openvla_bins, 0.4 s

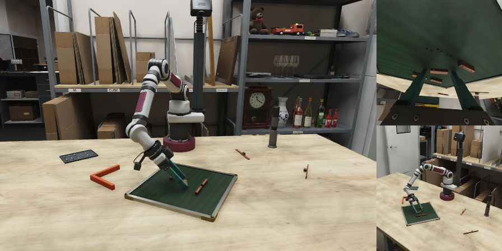R -19 198 916, 63 73 27, -12 -26 96, 61. Camera 1212, 2 -97 -25

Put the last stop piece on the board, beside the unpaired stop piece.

128 129 128 129 130 128 157
